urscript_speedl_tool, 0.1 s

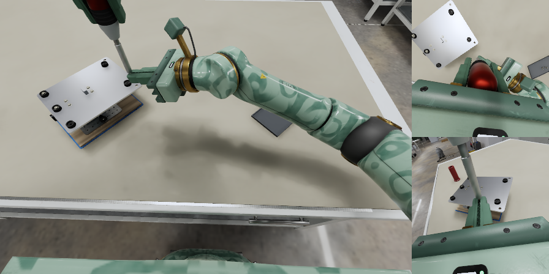R -157 299 333, -92 28 27, 28 0 96, 3. L -167 170 340, -1 96 28, 100 0 3, 36. Base. Camera 456, 0 86 51, 100 0 0

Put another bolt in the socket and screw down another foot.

speedl(in_tool([-0.004, 0.000, 0.002, 0.00, 0.00, 0.00]), a=5) # right
rq_move(216) # right
speedl(in_tool([0.000, 0.000, 0.000, 0.00, 0.00, 0.00]), a=5) # left
rq_move(255) # left
set_base([0.000, 0.000, 0.00])
